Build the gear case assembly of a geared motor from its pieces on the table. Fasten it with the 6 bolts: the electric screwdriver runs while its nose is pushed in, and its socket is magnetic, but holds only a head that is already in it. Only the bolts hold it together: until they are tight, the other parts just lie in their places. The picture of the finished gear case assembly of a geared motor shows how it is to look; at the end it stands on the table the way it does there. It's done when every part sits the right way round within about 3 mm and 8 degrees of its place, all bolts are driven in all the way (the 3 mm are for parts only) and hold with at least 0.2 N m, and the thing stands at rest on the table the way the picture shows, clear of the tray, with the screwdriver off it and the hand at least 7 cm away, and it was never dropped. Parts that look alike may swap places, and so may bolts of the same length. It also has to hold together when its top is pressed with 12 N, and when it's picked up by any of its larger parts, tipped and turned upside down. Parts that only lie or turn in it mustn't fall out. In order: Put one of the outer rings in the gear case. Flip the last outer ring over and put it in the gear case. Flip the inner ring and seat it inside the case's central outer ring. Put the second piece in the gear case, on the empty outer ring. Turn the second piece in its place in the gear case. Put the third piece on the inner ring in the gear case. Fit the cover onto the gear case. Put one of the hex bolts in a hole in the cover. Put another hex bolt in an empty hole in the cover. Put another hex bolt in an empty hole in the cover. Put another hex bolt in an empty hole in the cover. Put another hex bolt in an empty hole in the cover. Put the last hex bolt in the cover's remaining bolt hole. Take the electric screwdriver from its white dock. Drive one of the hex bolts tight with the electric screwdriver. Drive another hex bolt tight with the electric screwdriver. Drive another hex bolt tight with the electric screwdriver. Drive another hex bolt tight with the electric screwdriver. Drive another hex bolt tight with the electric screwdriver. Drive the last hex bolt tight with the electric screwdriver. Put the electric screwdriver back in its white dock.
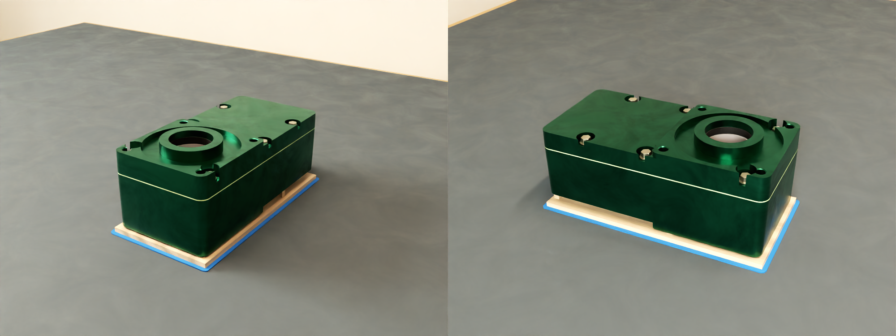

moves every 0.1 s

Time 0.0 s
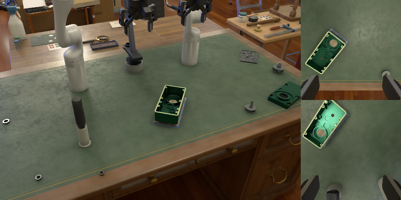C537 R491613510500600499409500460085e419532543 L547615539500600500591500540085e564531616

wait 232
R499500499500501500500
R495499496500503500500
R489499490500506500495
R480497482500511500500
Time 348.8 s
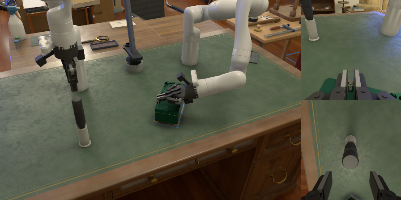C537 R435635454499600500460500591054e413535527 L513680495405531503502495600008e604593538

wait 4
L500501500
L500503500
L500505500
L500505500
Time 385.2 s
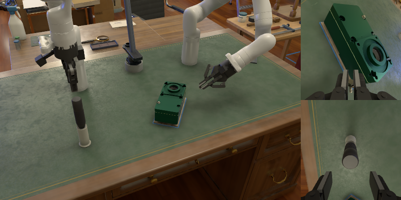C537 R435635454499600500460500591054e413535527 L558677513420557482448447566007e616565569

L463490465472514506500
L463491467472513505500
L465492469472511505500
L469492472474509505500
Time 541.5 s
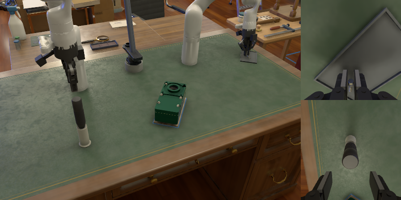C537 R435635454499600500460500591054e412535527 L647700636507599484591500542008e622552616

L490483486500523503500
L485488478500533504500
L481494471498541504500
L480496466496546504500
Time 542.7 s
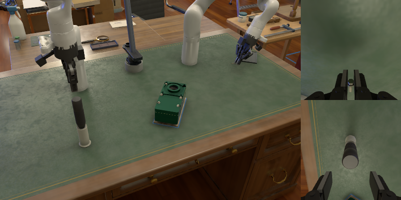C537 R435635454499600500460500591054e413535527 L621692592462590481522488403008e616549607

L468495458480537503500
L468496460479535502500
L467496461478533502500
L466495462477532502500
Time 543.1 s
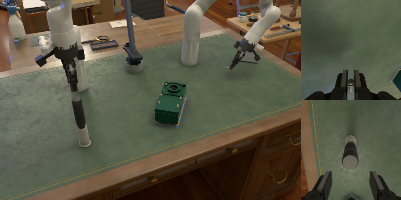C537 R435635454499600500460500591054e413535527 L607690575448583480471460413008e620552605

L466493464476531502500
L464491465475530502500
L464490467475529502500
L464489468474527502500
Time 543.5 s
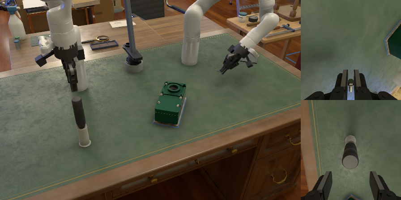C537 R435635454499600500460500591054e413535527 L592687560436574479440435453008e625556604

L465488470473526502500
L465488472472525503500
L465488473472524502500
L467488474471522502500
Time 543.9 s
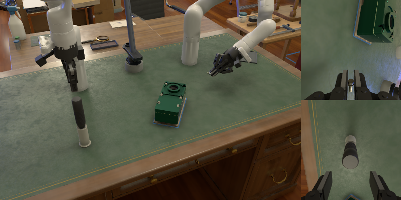C537 R435635454499600500460500591054e413535527 L577681548426564478434426507008e632562604

L467488475470521502500
L469489477470520502500
L469489479469519502500
L470490481468518502500
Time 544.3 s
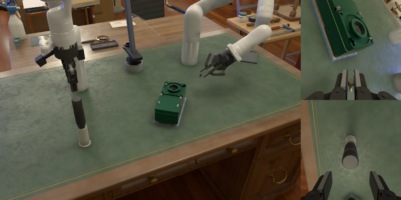C537 R435635454499600500460500591054e413535527 L563676538418552477445439557008e642573603

L470491482468517502500
L470492482467516502500
L472493484468515502500
L476495486471512501500
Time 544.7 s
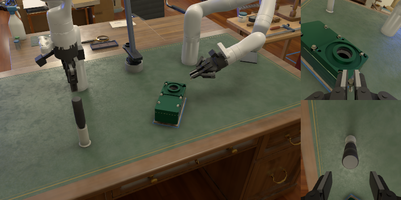C537 R435635454499600500460500591054e413535527 L550673530411539477465474590008e652591600

L480496489476509501500
L486497492483506501500
L492498495490503501500
L497499497495501501500
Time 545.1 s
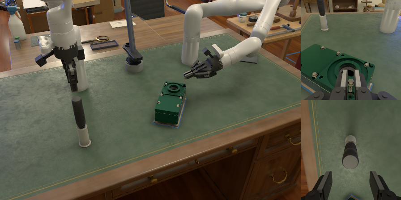C537 R435635454499600500460500591054e413535527 L544671526408532477475499597008e656603598

hold
hold
hold
hold
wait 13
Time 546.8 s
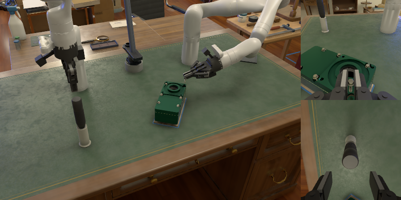C537 R435635454499600500460500591054e413535527 L543671526408531476475501597008e657604598

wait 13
L500502500
L500507500501500500500
L500512500
L500513500501500501500
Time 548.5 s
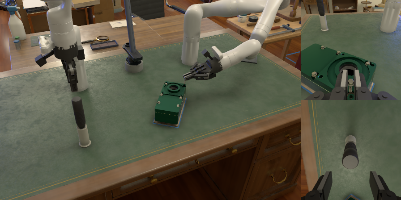C537 R435635454499600500460500591054e413535527 L543674526408532477475500597008e657606597

L500513500
L500510500
L500507500
L500505500
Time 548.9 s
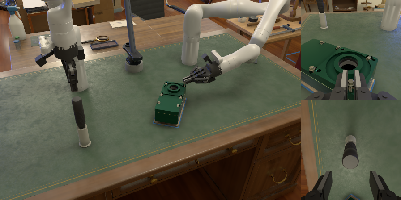C537 R435635454499600500460500591054e412535527 L544678526408531477475499597008e658610596

hold
L499502500
L499501500
L498501500
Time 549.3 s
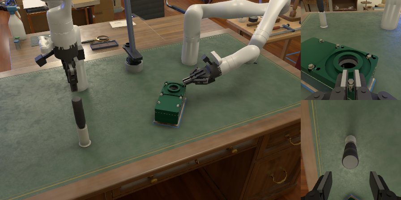C537 R435635454499600500460500591054e412535527 L543679526408531477475499597008e658611596

hold
L499501500
hold
L500502500
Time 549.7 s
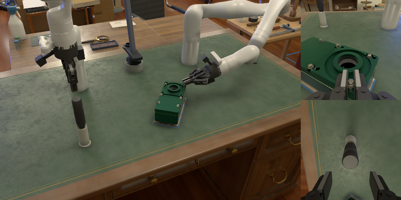C537 R435635454499600500460500591054e413535527 L543680526408531477475499597008e658611596

L501502500
L501502500
hold
hold
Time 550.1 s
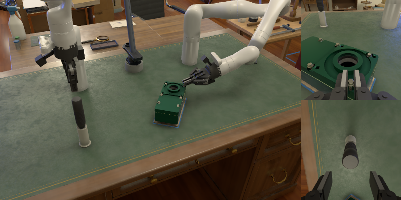C537 R435635454499600500460500591054e413535527 L543680526408531477475499597008e659612596

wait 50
R500501500
R500506500 L500501500
R501513500 L500503500
R502524500 L500505500
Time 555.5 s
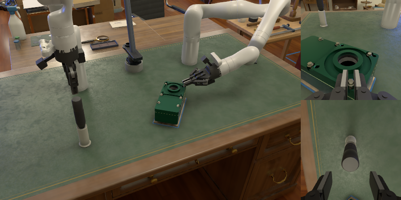C537 R435639454499600500460500592054e413535526 L543681526408531477475499597008e659612596

R502531500 L500504500500500500509
R501534500 L500503500
R500530500 L500501500
R501527500
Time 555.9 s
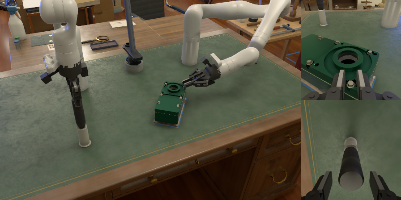C537 R436653454499600500460499592054e414537521 L543682526408531477475499597017e659614595

R501524500 L500499500
R500516500 L502494501
R499510500 L506488502
R499503499 L514481505502500495500
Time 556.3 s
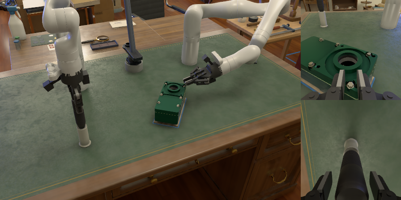C537 R436659454499600500460500591054e414538518 L545679527408532477475499597017e659611597

R499502500500500500460 L521477508503500489500
R500500500500500500460 L526478511504500482500e470419518
R500500500500500500460 L528484513506500477500
R500500500500500500460 L532486514506500474500
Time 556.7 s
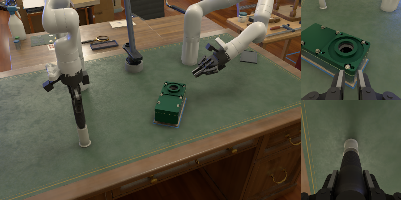C537 R436659454499600499460500591035e414538518 L556671532421557480474499597017e647580604

R500500500500500500490 L534486515507501473500
R500500500500500500490 L537485515507501471500
R500500500500500500490 L537484516507501470500
L539484518508500468500
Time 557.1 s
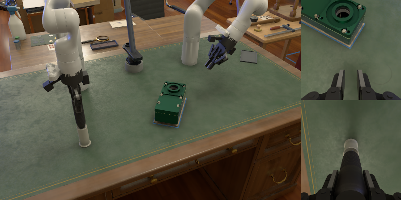C537 R436659454499600499460500592035e414538518 L572664539451586487474500597017e616548610

L540483519509500468500
L539482518508500469500
L534484515507501473500
L526488512505501479500
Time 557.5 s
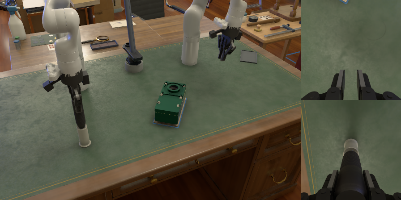C537 R436659454499600499460500592035e414538518 L587657546489599497475500597017e588535613

L518492507504500485500
L509496504502500491500
L504498501
hold
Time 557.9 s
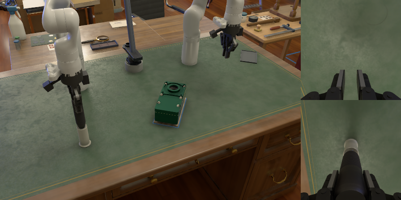C537 R436659454499600499460500592035e414538518 L590656548500600499474501597017e581534614

hold
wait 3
R500499500
R500493501
R500484501
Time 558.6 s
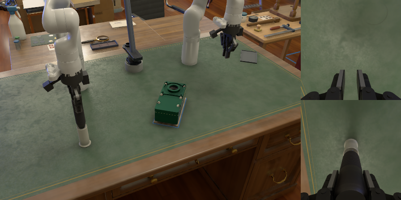C537 R436659454499600500460500592035e414538518 L590656547500600499475501597017e581534614

R501468500
R501455498
R501446498
R504446501
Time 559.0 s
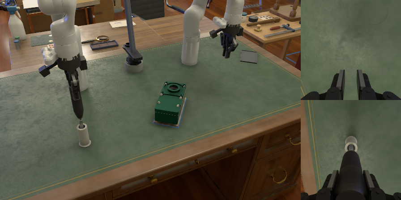C537 R436642454499600499460500592035e413536525 L590656547500600499475501597017e581534614

R516455508
R531467515
R543483521
R548494524
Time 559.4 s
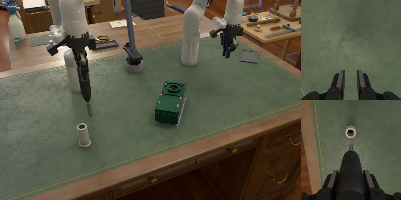C537 R447627460499600499460500592035e414534530 L590656547500600499475501597017e581534614

R550500526
R549500525
R549500524
R550500523
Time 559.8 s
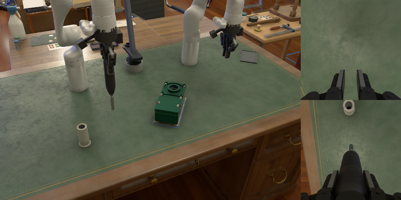C537 R468628470499600499460500592035e419535531 L590656547500600499475501597017e581534614

R551500525
R550501525
R549501525
R548500524
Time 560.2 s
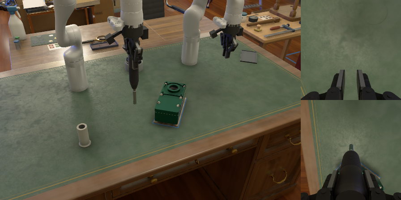C537 R489629481499600500460500592035e428537528 L590656547500600499475501597017e581534614

R550499523
R552499523
R551500524
R550500525
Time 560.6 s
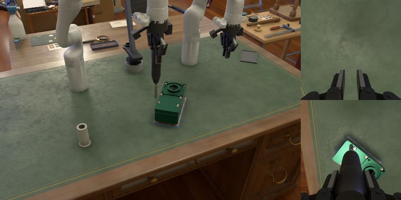C537 R510629491499600500460500592035e440541525 L590656547500600499475501597017e581534614

R550500526
R549500525
R541500521
R530502515500500499500
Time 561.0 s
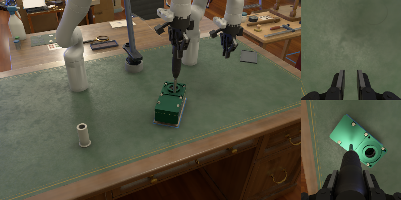C537 R530629501498600500460500591035e455547524 L590656547500600499475501597017e581534614

R517504508
R507505503
R501503500
hold
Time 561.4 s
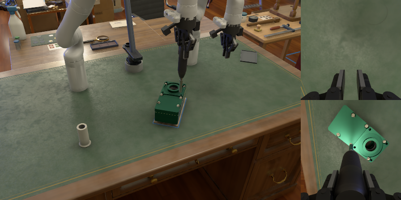C537 R534631504499600500460500591035e459549524 L590656548500600499475501597017e581534614

hold
hold
hold
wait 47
R500500500
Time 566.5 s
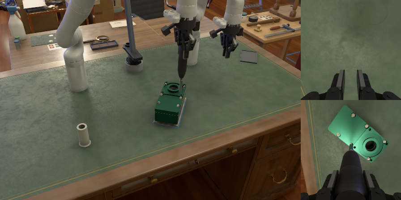C537 R534631504499600500460500591035e459549524 L590656548500600499475501597017e581534614

R501505500
R502510501
R502513501
R501512501
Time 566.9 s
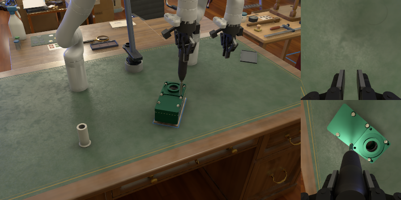C537 R535635504499600500460500592035e459550524 L590656547500600499475501597017e581534614

R500508500
R500505500
R500502500
R500503500
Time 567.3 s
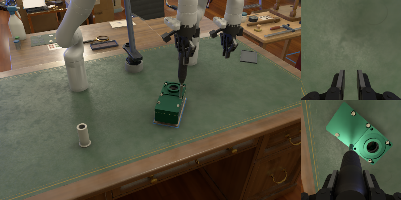C537 R535638504500600500460500592035e459550523 L590656547500600499475501597017e581534614

R500503501
R500504501
R500504502
R500505502500500500500
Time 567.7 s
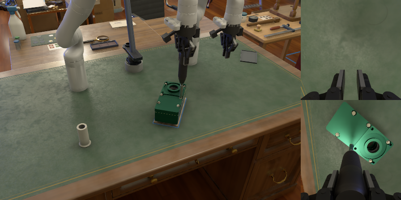C537 R535639504500600499460501592035e459550524 L590656547500600499475501597017e581534614

R500506502
R500507501
R500508501
R499504500
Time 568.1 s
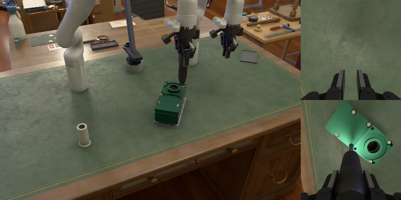C537 R535640505500600499460501592035e459549524 L590656548500600499475501597017e581534614

R499506500
hold
hold
hold
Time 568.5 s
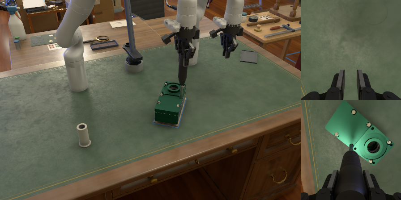C537 R535640505500600499460501592035e459549524 L590656547500600499475501597017e581534614

hold
hold
R499505500
hold
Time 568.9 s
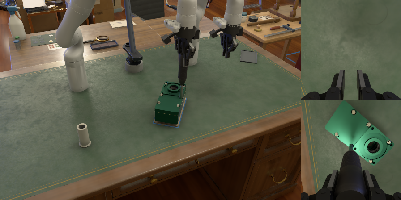C537 R535640505500600499460501592035e459549524 L590656547500600499475501597017e581534614

hold
R500505500
hold
hold
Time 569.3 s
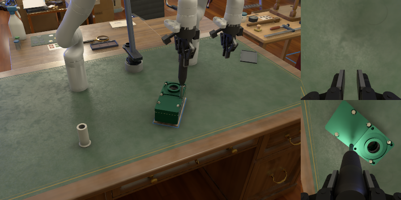C537 R535641505500600499460501592035e459550524 L590656547500600499475501597017e581534614

R499505501
hold
hold
R500505500
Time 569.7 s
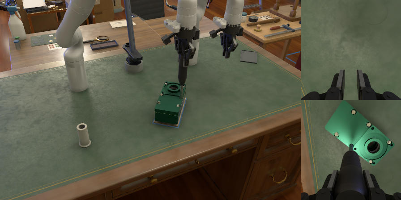C537 R535641505500600499460501592035e459549524 L590656547500600499475501597017e581534614

hold
R499505500
hold
hold
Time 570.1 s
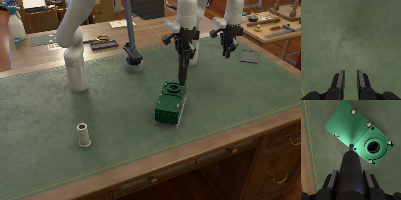C537 R535641505500600499460501592035e459550524 L590656548500600499475501597017e581534614

hold
R500505500
hold
hold
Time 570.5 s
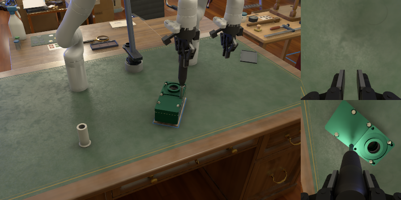C537 R535641505500600499460501592035e460550524 L590656547500600499475501597017e581534614

R499505500
hold
hold
hold
